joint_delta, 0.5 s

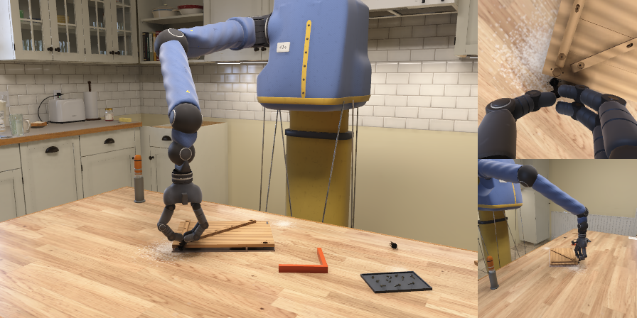R joints 83 5 -123 59 -57 10 12, 898 3 49, 0 0 -100, -73 68 0, 0, tips 0 -14 159, 15 10 160, -15 8 159. Torso joints 877. Base. Camera 1829 785 523, -83 -53 -19, -54 84 0

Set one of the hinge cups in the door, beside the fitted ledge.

R481508523448530570454501t500501499i500497498m500500500
